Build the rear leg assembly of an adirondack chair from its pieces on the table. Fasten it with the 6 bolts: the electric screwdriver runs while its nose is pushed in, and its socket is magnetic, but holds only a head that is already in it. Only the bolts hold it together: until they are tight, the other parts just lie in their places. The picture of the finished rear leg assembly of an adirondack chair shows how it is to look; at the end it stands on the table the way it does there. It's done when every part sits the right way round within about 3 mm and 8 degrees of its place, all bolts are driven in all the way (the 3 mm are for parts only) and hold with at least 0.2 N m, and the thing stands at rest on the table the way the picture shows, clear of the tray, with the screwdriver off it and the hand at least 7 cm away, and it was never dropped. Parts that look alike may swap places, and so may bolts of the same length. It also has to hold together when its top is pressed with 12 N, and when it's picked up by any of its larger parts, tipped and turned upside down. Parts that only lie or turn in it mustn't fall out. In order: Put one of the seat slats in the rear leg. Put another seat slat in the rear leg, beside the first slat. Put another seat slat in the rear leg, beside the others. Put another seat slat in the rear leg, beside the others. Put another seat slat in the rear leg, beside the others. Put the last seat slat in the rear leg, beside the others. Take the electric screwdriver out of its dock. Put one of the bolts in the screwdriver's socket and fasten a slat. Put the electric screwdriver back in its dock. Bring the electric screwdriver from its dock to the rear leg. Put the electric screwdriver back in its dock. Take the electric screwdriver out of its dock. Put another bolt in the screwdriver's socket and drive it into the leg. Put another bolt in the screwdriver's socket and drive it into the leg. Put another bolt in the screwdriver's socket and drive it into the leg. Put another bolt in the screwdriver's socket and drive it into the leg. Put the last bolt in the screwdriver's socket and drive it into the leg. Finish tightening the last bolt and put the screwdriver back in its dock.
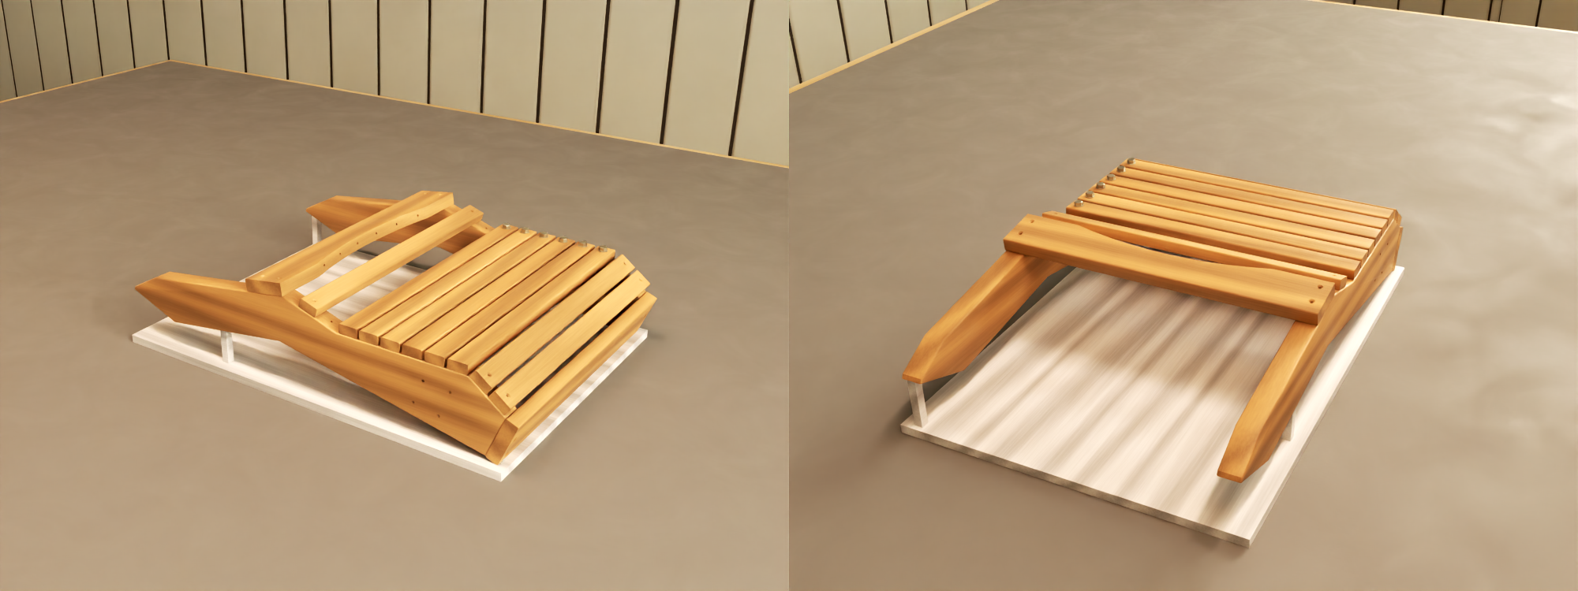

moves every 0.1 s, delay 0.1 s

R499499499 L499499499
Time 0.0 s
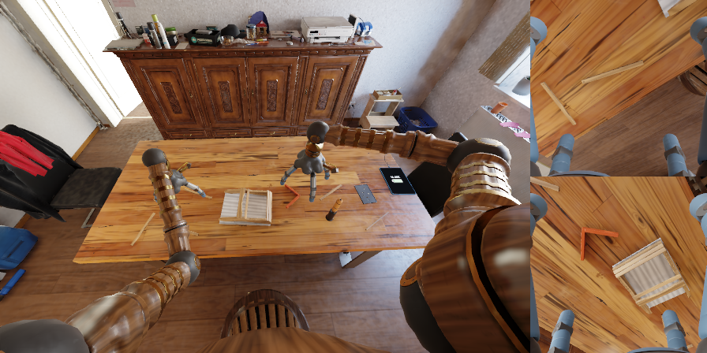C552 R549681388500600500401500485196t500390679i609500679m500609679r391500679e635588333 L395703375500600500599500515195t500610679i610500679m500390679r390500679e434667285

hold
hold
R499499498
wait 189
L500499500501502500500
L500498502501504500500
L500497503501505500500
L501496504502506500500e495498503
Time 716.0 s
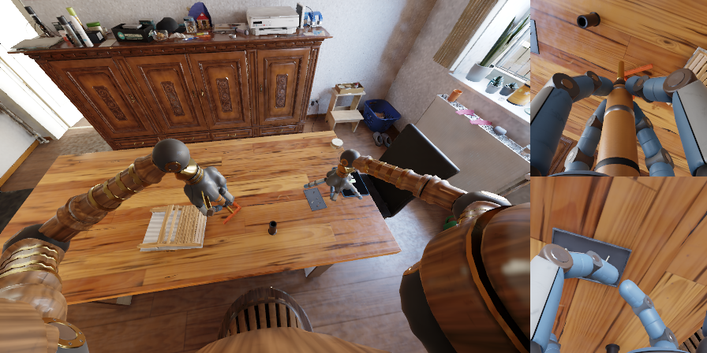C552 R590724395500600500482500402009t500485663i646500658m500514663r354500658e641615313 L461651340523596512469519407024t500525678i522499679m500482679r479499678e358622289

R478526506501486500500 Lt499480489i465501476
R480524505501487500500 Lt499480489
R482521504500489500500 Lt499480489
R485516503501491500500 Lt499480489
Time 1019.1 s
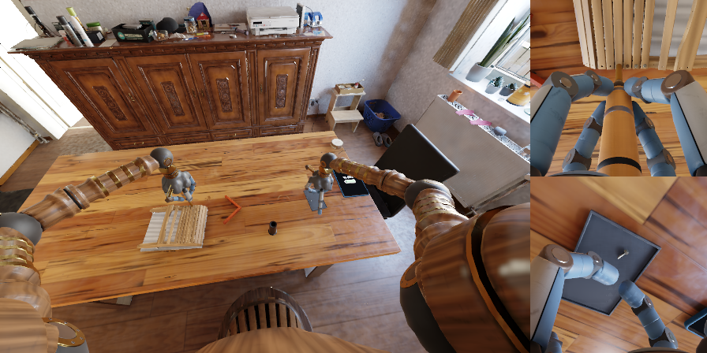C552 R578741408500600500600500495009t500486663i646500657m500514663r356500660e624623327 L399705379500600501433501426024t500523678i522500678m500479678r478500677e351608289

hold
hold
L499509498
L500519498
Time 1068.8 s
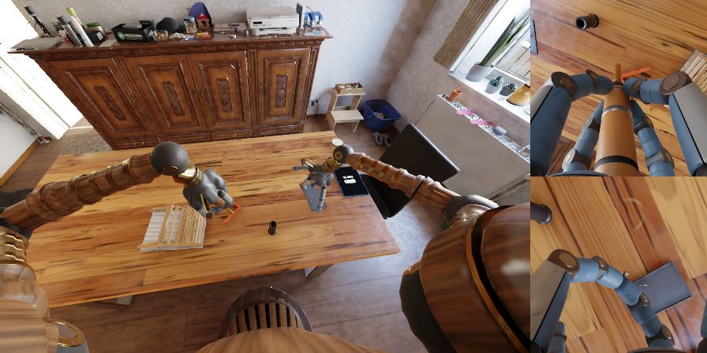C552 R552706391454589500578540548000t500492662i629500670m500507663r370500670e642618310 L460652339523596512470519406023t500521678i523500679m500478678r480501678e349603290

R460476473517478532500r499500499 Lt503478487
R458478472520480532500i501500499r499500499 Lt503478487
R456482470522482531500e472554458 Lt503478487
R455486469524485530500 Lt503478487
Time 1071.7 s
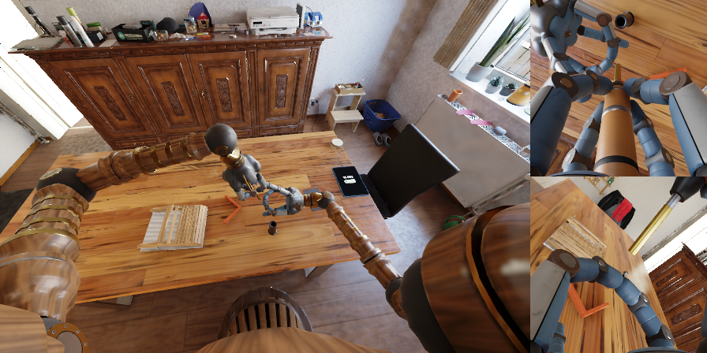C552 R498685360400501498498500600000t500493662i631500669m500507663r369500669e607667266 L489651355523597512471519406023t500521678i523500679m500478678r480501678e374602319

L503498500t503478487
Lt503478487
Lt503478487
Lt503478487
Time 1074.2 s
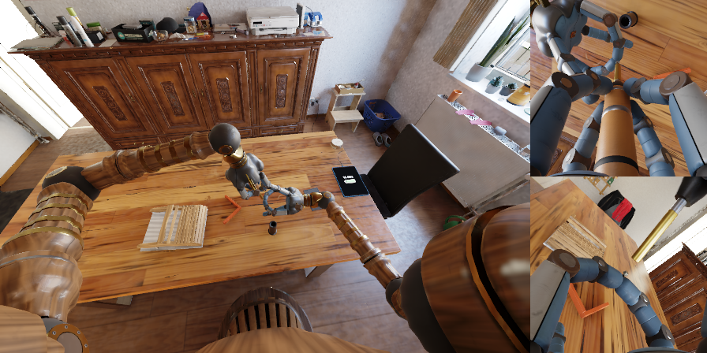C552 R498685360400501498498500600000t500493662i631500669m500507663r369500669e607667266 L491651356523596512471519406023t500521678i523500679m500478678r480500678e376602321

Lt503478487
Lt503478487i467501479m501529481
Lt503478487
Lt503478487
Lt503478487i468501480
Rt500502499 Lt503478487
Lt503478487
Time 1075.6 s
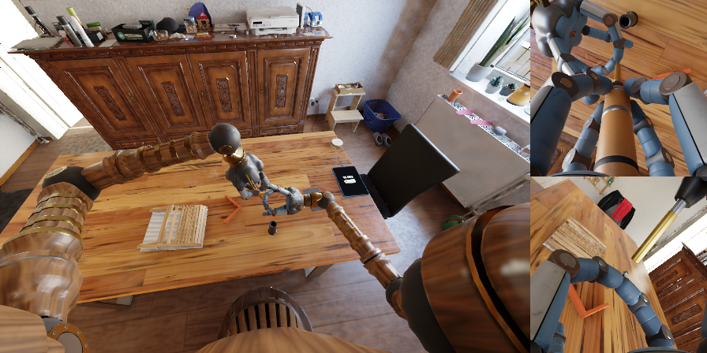C552 R498685360400501498498500600000t500493662i631500669m500507663r369500669e608667266 L491651356523596512471519406023t500521678i523500679m500478678r480501678e376602321

R498492498501500498500 Lt503478487
R498492497502500498500 Lt503478487
R498493497501500498500 Lt503478487i468501480
R498494498 Lt503478487
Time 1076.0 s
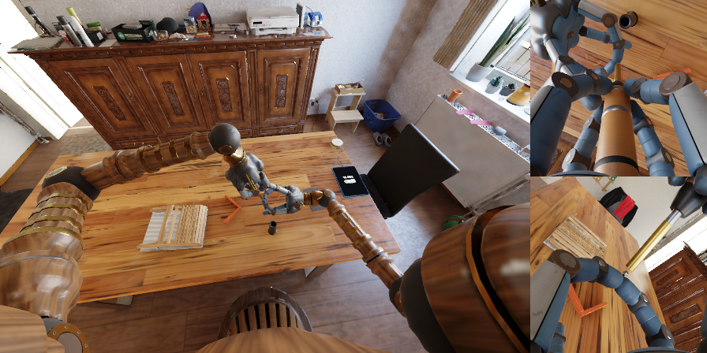C552 R498682360400505498498498600000t500493662i631500669m500507663r369500669e610666266 L491651356523596512471519406023t500521678i523500679m500478678r480501678e376602321

R499496498 Lt503478487i467501479
R499497498501500500500 Lt503478487
Rm501497498 Lt503478487i468501480
R499497499 Lt503478487
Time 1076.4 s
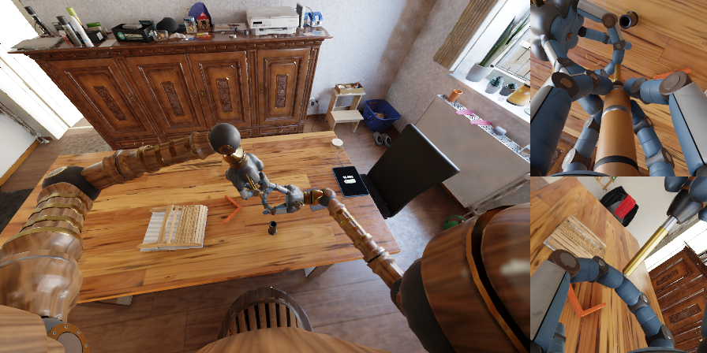C552 R497681359400505498498497600000t500493663i631500669m500507663r369500669e610666266 L491651356523596512471519406023t500521678i523500679m500478678r480501678e376602321

R499497499 Lt503478487
R499497499 Lt503478487i467501479
R499497498 Lt503478487
R500497498 Lt503478487
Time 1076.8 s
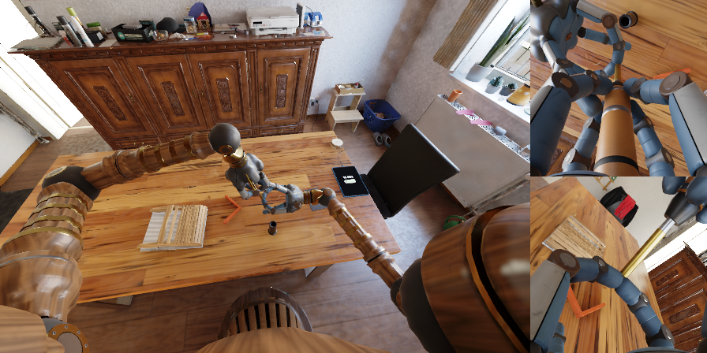C552 R497680360400505498498497600000t500492663i631500669m500507663r369500669e610666266 L491651356523596512471519406023t500521678i523500679m500478678r480501678e376602321

Lt503479487
R500499499 Lt503479487i468501480
R500500499 Lt503478487
R499499499 Lt503478487
R498497498 Lt503478487
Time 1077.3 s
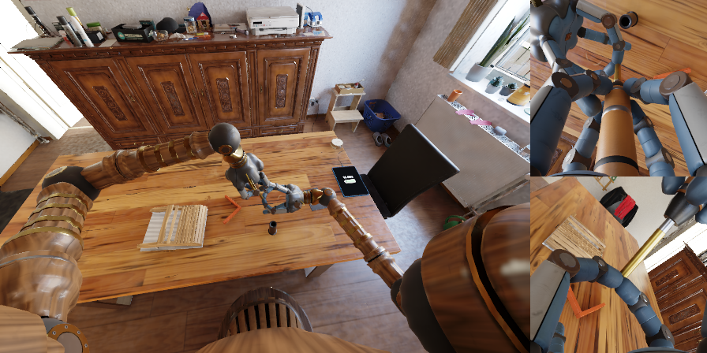C552 R497680360400505498498497600000t500492663i631500669m500507663r369500669e611666266 L491651356523596512471519406023t500521678i523500679m500478678r480501678e376602321

R499496498 Lt503478487i467501479
R499496498 Lt503479487
R500499498 Lt503479487i468501480
R501503499 Lt503479487
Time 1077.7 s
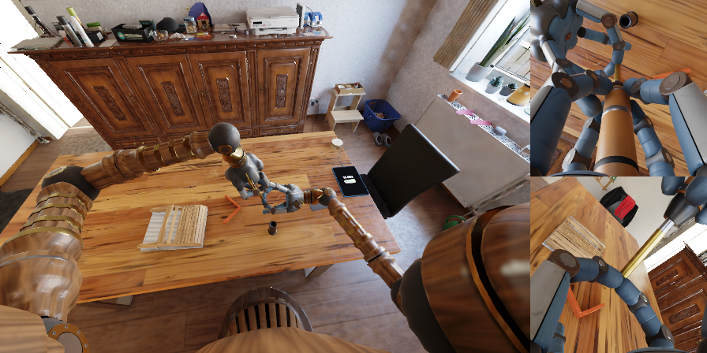C552 R497679359400505498498497600000t500492663i631500669m500507663r369500669e611666266 L491651356523596512471519406023t500521678i523500679m500478678r480501678e376602321

R501503501500494500500e493501515 Lt503478487
R500501501499488499500 Lt503478487i467501479
R499499500499488499500 Lt503478487
R498496499m500498498 Lt503478487
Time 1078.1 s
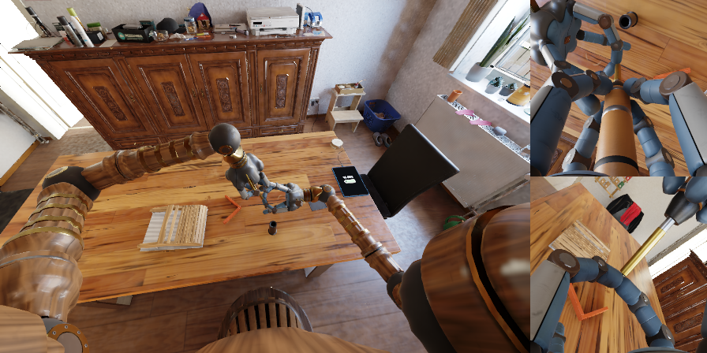C552 R498680360401506487487498599000t500492663i631500669m500507663r369500669e609665275 L491652356523596512471519406023t500521678i523500679m500478678r480501678e376602321

R499495498 Lt503479487i468501480
R499495497501500500500 Lt503479487
R499498497 Lt503478487
R500502499 Lt503478487
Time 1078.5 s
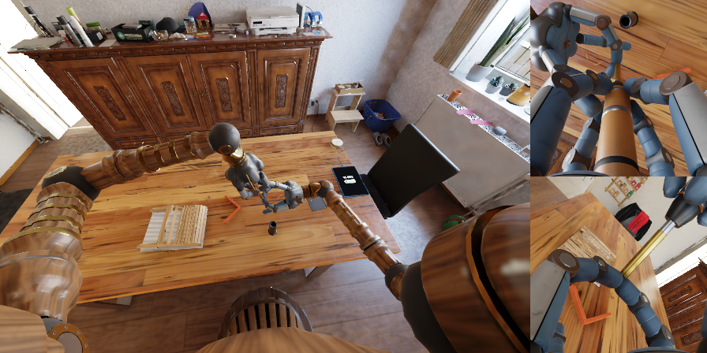C552 R497679359401506484484498599000t500492663i631500669m500507663r369500669e609665276 L491651356523596512471519406023t500521678i523500679m500478678r480501678e376602320

R501503500499497500500 Lt503479487
R500502501499490500500 Lt503478487i467501479
R499499501500487499500 Lt503478487
R498497500500491499500 Lt503478487
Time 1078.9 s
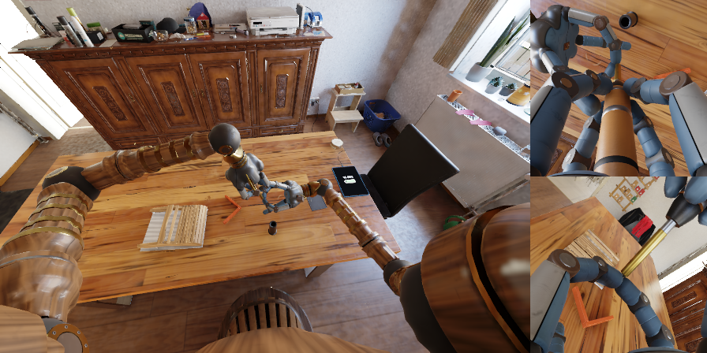C552 R498680360403506474474499597000t500492662i631500669m500507663r369500669e609662285 L491652356523596512471519406023t500521678i523500679m500478678r480501678e376602321

R498495498 Lt503479487
Lt503478487
Lt503479487i468501480
R499500499 Lt503479487
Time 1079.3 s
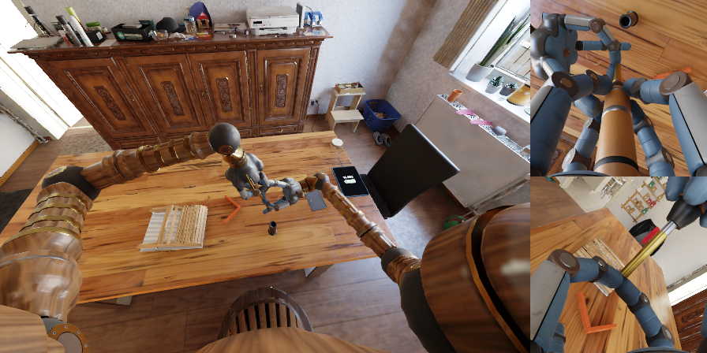C552 R497680359405507469469499595000t500493662i631500669m500507662r369500669e609661287 L491651356523596512471519406023t500521678i523500679m500478678r480501678e376602320

R500503500500499500500 Lt503479487
R500503500500492500500 Lt503478487i467501479
R500500500499486500500 Lt503478487
R498497500499489500500 Lt503478487
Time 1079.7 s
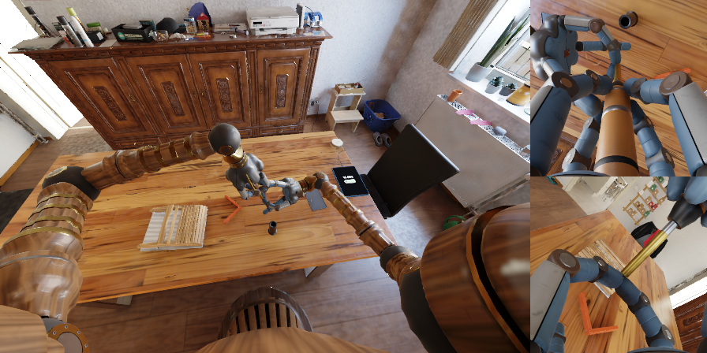C552 R497680359407506465465499594000t500492662i631500669m500507662r369500669e608660291 L491652356523596512471519406023t500521678i523500679m500478678r480501678e376602321

R498495499 Lt503478487
R499495497 Lt503479487
Lt503479488i468501480
R500499498 Lt503479487
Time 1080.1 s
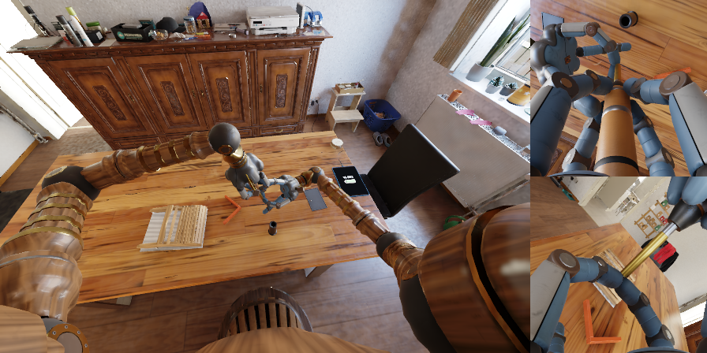C552 R497679359411506456456500590000t500493662i631500669m500507662r369500669e607658298 L491651356523596512471519406023t500521678i523500679m500478678r480501678e376602320

R500502500500499500500 Lt503478487
R500502501500493499500 Lt503478487
R499500501500486499500 Lt503479487i467501479
R498497500500489499500 Lt503479487
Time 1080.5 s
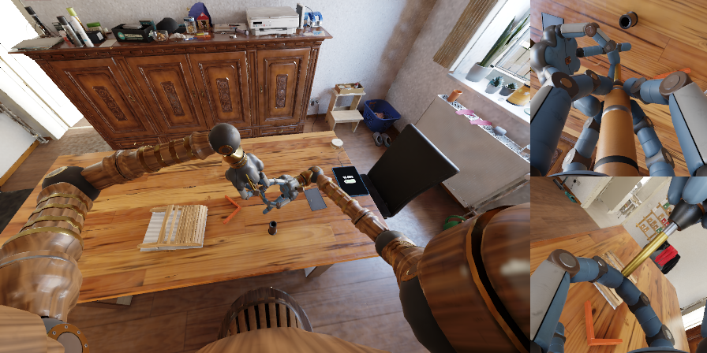C552 R498680359413506452452500588000t500492662i631500669m500507662r369500669e606656302 L491651356523596512471519406023t500521678i523500679m500478678r480501678e376602321

R497495498500496500500 Lt503479487
Rm501498499 Lt503479487i468501480
Lt503479487
R500499498 Lt503479487
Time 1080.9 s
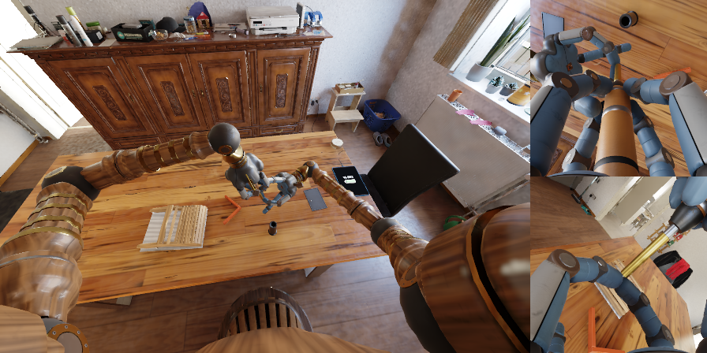C552 R497679359418506443443500582000t500492662i631500669m500507662r369500669e605653309 L491651356523596512471519406023t500521678i523500679m500478678r480501678e376602320

R500502500500499500500 Lt503479487i467501479
R500502501500493499500e491488524 Lt503479487
R499501501500486499500 Lt503479487
R498497500500489500500 Lt503479487
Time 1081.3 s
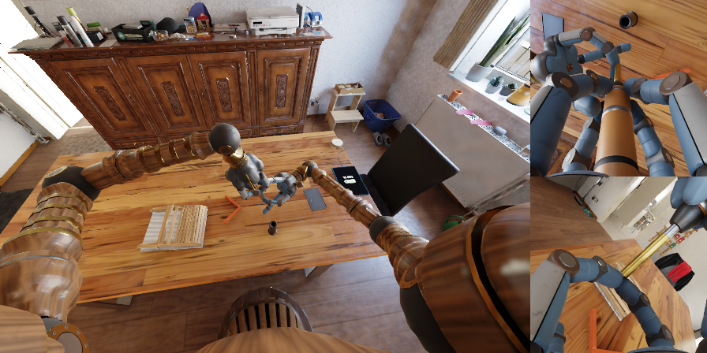C552 R498680359421506440440501580000t500492663i631500669m500507663r369500669e603651313 L491652356523596512471519406023t500521678i523500679m500478678r480501678e376602320

R497495498500496500500 Lt503479487
R499495497 Lt503479487
Lt503479487
R501500498 Lt503479487
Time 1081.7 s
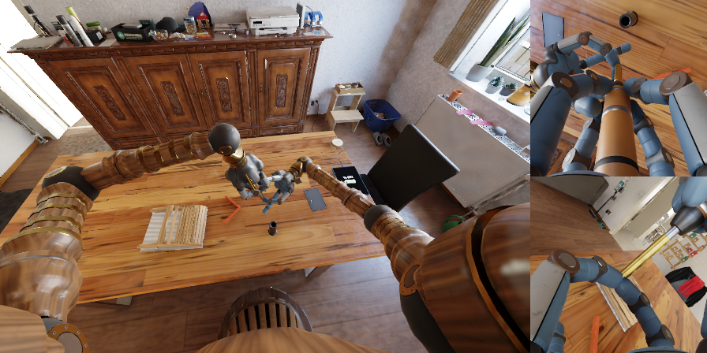C553 R498680359427506432432501573000t500492663i631500669m500507663r369500669e600648319 L491651356523596512471519406023t500521678i523500679m500478678r480501678e376602320

R501503500500499500500 Lt503479487i468501480
R500502500499492499500 Lt503479487
R498500500499486499500 Lt503479487i467501479
R496497500500489500500 Lt503479487
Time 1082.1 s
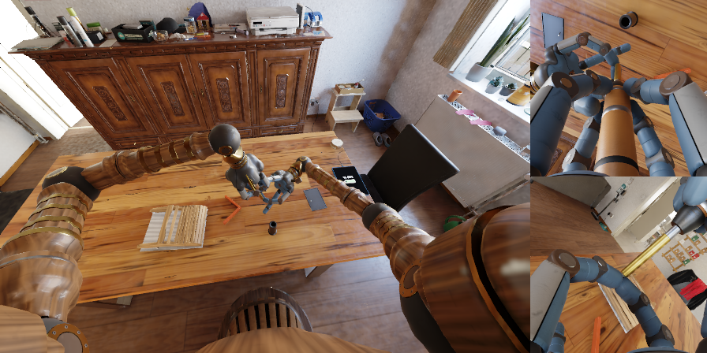C552 R498680359430506428428502570000t500492663i631500669m500507663r369500669e597647322 L491652356523596512471519406023t500521678i523500679m500478678r480501678e376602320

R497495499 Lt503479487
R499495497 Lt503479487i468501479
Lt503479487m502529482
R500500498e497496507 Lt503479487i467501479
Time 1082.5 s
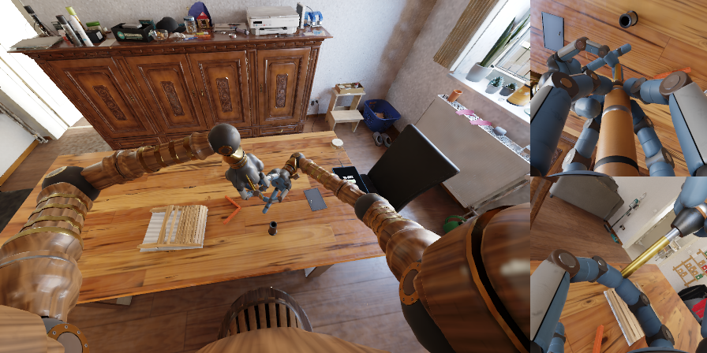C553 R498680359438506422422502562000t500492663i631500669m500508663r369500669e593644327 L491651355523596513471519406023t500521678i523500679m500478678r480501678e376602320

R500503500 Lt503479487
R500505500500500501500 Lt503479487
R500507498499500502500m501497498 Lt503479487
R500509497498500502500m500497498 Lt503479487
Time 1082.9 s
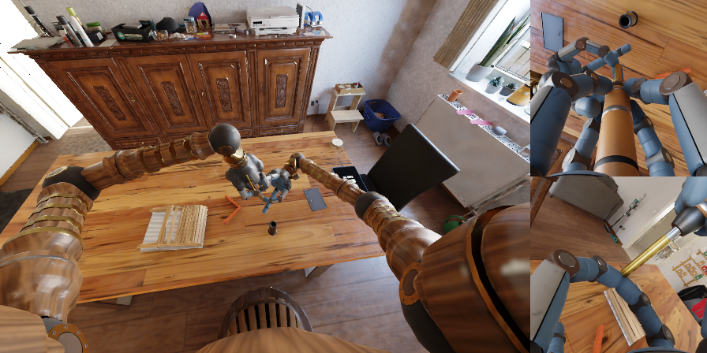C552 R498681359438505422422501562000t500492663i631500669m501508663r369500669e592643329 L491652356523596513471519406023t500521678i523500679m500478678r480501678e376602320

R500510498499500503500 Lt503479487i468501479
R500507498t500502498 Lt503479487
Rt500501499m499498498 Lt503479487
Lt503479487
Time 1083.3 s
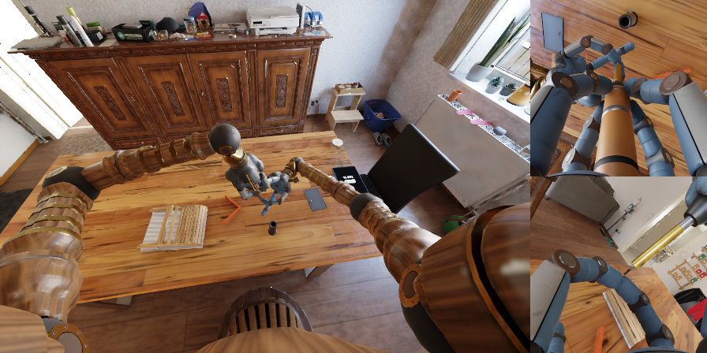C552 R498685359438501422422499562000t500493662i631500669m501506662r369500669e589645328 L491652356523596512471519406023t500521678i523500679m500478678r480501678e376602320

Rm499498499 Lt503479487
Lt503479487
Lt503479487
Lt503479487
Lt503479487i468500479
Lt503479487
Lt503479487
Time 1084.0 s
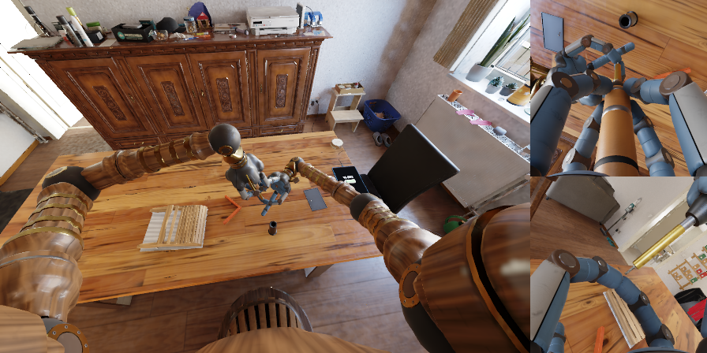C552 R498685359438501422422499562000t500493662i631500669m501506662r369500669e589645328 L491652356523596512471519406023t500521678i523500679m500478678r480501678e376602320

Lt503479487
Lt503479487
Lt503479487
Lt503479487
Lt503479487
Lt503479487
Lt503479487
Lt503479487
Lt503479487
Lt503479487
Lt503479487
Lt503479487i467500479
Lt503479487m501529481
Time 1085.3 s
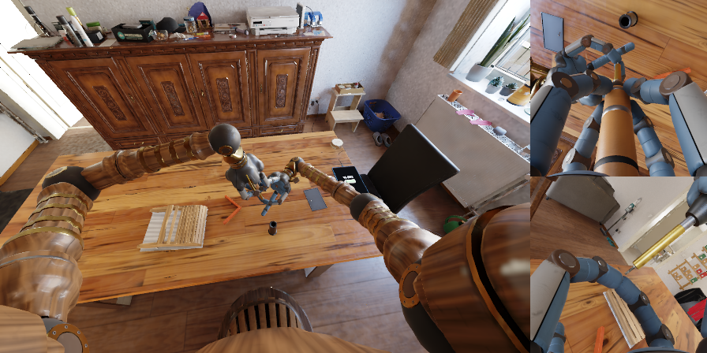C552 R498685359438501422422499562000t500493662i631500669m501506662r369500669e589645328 L491652356523596512471519406023t500521678i523500679m500478678r480501678e376602320

Lt503479487
Lt503479487
Lt503479487m501529482
Lt503479487
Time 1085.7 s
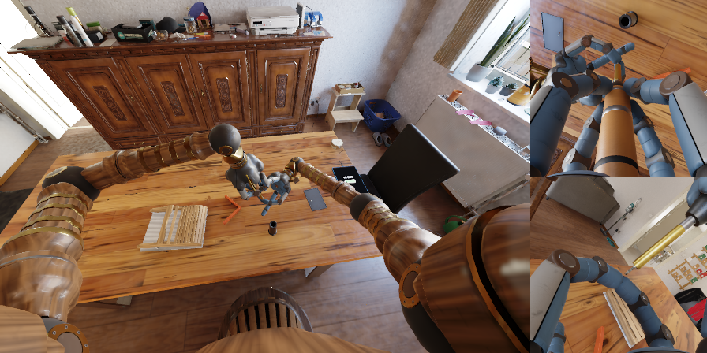C552 R498685359438501422422499562000t500493662i631500669m501506662r369500669e589645328 L491652356523596512471519406023t500521678i523500679m500478678r480501678e376602320

Lt503479487
Lt503479487
Lt503479487
Lt503479487
Lt503479487
Lt503479487i467501479
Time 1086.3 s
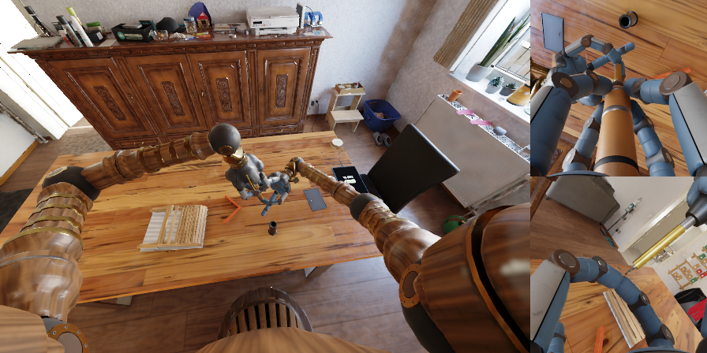C552 R498685359438501422422499562000t500493662i631500669m501506662r369500669e589645328 L491652356523596512471519406023t500521678i523500679m500478678r480501678e376602320

Lt503479487
Lt503479487
Lt503479487
Lt503479487
Lt503479487
Lt503479487
Lt503479487
Lt503479487m502529482
Lt503479487
